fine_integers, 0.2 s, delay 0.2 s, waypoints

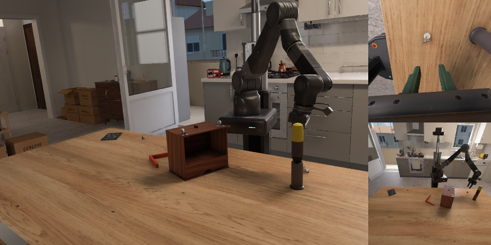R 478 316 124, -4 -15 -99, 100 -4 -3, 34. Base. Camera 1688 466 503, -86 -45 -23, -45 89 -7
47754,31633,12391,21997,21113,-2007,3398,0,0,0

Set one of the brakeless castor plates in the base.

47481,35467,6261,20545,22090,-2143,3398,-14,-61,0
